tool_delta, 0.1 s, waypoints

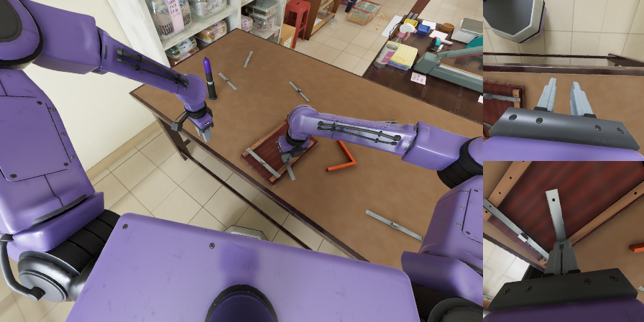R 177 561 320, 1 100 -1, 97 0 23, 7. L -146 520 400, 0 100 0, -68 0 73, 30. Base. Camera 632, 0 88 48, 100 0 0

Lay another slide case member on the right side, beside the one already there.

R513474501501501470493 L500500500500500500500 B500500499
